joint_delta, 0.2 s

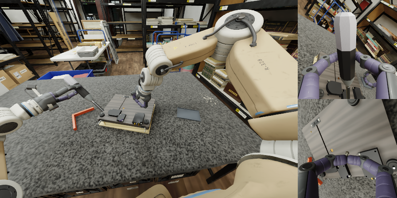R joints 124 24 -121 105 -55 -4 -33, 514 -181 897, 47 10 -88, -80 -37 -47, 0, tips 0 -7 130, 0 6 130. L joints 56 -3 22 63 -79 -27 155, 621 76 1009, 53 -84 -6, -55 -39 74, 25, tips 0 20 145, 0 -22 146. Torso joints 393. Base. Head -28 39. Camera 110 -40 1273, 69 -36 -63, -46 -89 0

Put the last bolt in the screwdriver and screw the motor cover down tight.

R503473494520538460347500t500502499i500497498 L501500500501499500502485t500470484i500544475
